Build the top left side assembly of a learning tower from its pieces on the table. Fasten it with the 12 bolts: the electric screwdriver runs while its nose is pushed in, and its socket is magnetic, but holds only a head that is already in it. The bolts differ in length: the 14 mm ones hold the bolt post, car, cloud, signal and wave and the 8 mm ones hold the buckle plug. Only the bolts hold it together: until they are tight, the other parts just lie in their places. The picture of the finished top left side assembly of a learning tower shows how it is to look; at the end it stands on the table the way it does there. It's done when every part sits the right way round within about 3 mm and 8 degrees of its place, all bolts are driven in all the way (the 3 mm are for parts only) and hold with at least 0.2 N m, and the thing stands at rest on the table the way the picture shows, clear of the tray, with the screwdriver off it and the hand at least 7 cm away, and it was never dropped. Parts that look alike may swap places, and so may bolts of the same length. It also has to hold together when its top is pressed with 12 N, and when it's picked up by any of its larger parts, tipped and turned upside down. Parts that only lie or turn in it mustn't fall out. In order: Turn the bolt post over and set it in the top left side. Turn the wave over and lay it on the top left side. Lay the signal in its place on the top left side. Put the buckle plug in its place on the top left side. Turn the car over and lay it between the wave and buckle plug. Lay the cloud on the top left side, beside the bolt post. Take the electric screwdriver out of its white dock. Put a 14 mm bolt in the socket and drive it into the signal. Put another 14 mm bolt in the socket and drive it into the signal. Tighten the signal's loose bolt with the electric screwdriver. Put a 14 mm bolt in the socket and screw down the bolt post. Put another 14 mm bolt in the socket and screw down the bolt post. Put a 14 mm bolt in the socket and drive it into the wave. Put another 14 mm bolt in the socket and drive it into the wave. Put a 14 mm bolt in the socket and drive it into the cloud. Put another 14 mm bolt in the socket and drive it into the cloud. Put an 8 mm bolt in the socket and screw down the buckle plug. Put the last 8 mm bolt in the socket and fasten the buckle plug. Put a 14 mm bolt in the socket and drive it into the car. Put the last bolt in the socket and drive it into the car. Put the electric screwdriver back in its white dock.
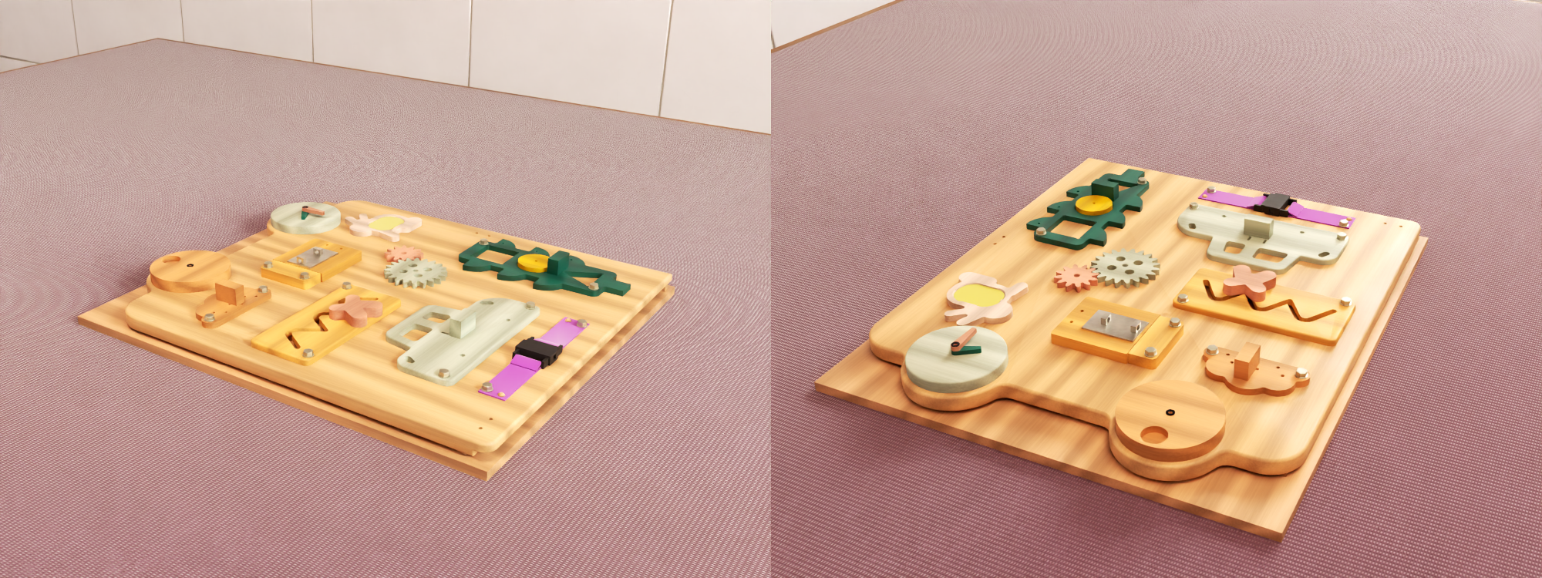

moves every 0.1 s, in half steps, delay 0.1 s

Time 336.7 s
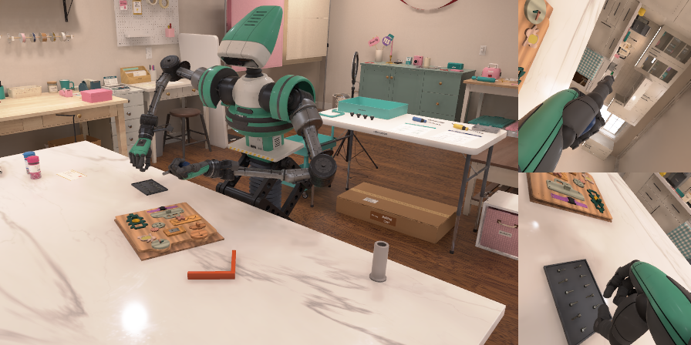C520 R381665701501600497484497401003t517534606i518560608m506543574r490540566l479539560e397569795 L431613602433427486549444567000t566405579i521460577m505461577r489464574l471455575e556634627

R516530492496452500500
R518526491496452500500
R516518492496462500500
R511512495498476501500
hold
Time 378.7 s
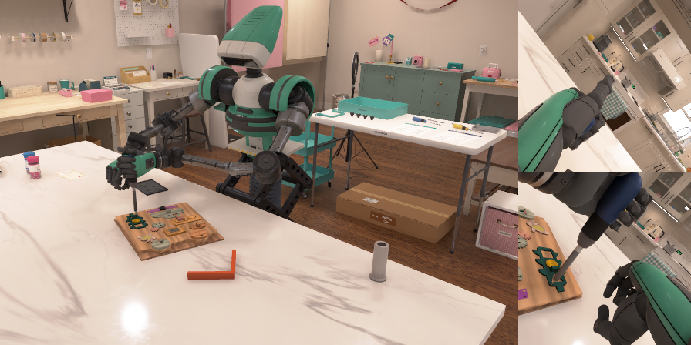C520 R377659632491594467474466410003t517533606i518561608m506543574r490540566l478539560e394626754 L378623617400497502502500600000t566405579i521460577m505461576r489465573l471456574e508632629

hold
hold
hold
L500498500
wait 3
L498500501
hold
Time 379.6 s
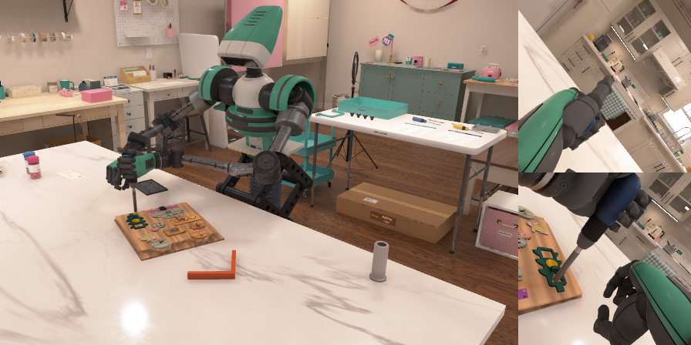C520 R377659632491594467474466410003t517533606i518561608m506543574r490540566l478539560e394626754 L378624617400497502502500600000t566405579i521460577m505461576r489465573l471456574e508633629

L498500501
L500502500
hold
L501502502
hold
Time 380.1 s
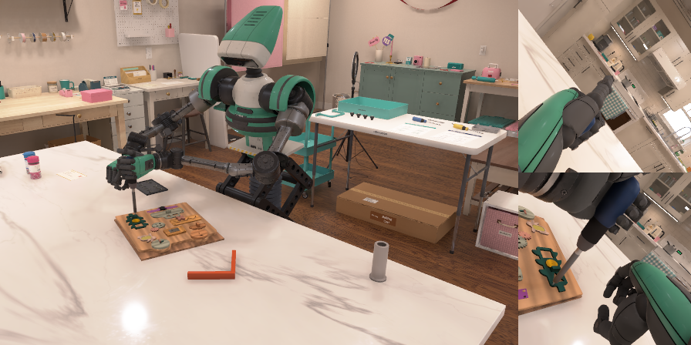C520 R377659632491594467474466410003t517533606i518561608m506543574r490540566l478539560e394626754 L377625617400497502502500600000t566405579i521460577m505461576r489465573l471456574e508633629

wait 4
L502500499
L502502499
L500504500
L500504500
L500504500
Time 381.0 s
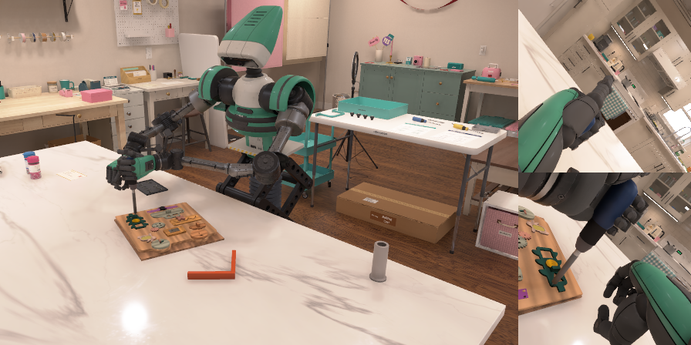C520 R377659632491594467474466410003t517533606i518561608m506543574r490540566l478539560e394626754 L377626617400497502502500600000t566405579i521460577m505461576r489465573l471456574e508633629

L500504500
hold
L500504500
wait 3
L500506500
L500510500
L500510500
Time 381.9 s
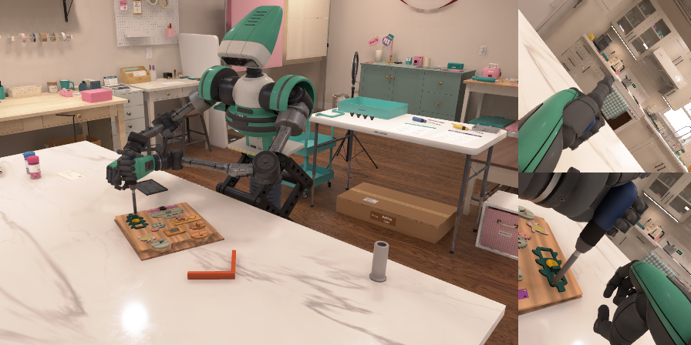C520 R377659632491594467474466410003t517533606i518561608m506543574r490540566l478539560e394626754 L377626617400497502502500600000t566405579i521460577m505461576r489465573l471456574e507633630

L500510500
L500510500
L500512500
L500512500
hold
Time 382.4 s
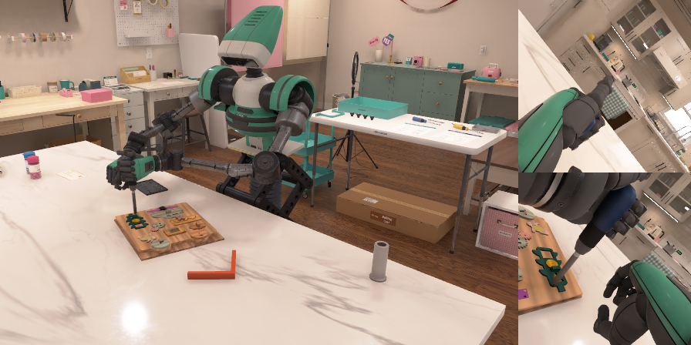C520 R377659632491594467474466410003t517533606i518561608m506543574r490540566l478539560e394626754 L377627618400498502502501600000t566405579i521460577m505461576r489465573l471456574e507633630

L500510500
hold
hold
hold
Le504540545
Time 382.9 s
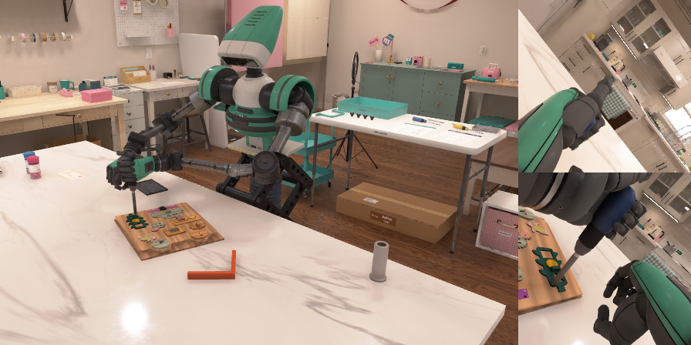C520 R377659632491594467474466410003t517533606i518561608m506543574r490540566l478539560e394626754 L377627618400498502502501600000t566405579i521460577m505461576r489465573l471456574e507633630

L500510500
L502512499
hold
L501512497
hold
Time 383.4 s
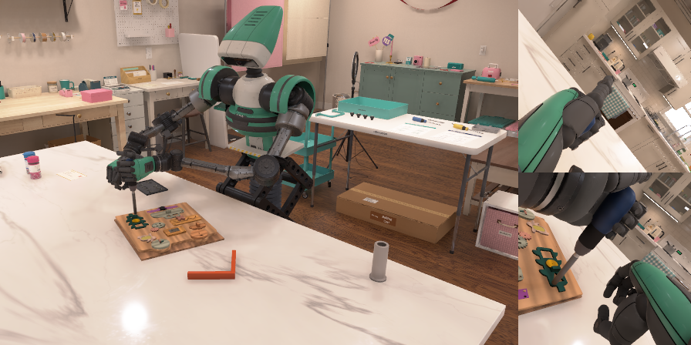C520 R377659632491594467474465410003t517533606i518561608m506543574r490540566l478539560e394626754 L377627618400498502502501600000t566405579i521460577m505461576r489465573l471456574e508638635

L500512500
hold
L502512499
hold
L501514497
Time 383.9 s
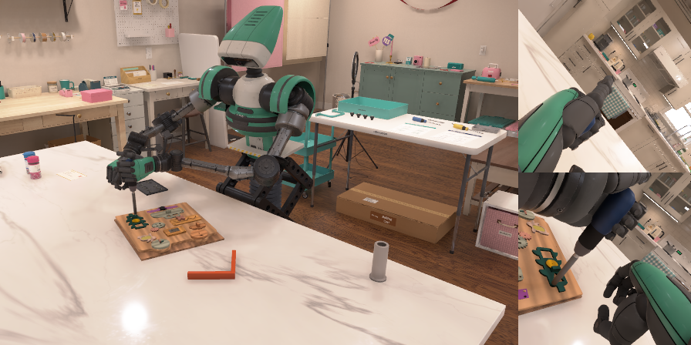C520 R377659632491594467474465410003t517533606i518561608m506543574r490540566l478539560e394626754 L377628618400498502502501600000t566405579i521460577m505461576r489465573l471456574e508638635

hold
hold
hold
hold
hold
